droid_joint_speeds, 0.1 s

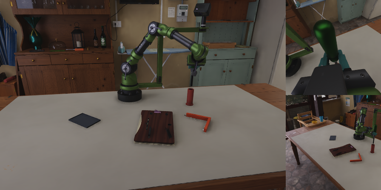R joints -55 33 -20 81 1 140 173, 178 372 253, -83 21 -52, 25 97 0, 32. Camera 1257 -93 507, -92 14 -36, 15 99 0

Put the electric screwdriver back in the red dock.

[-0.07, 0.10, -0.08, 0.14, 0.18, -0.23, -0.04, 0.76]
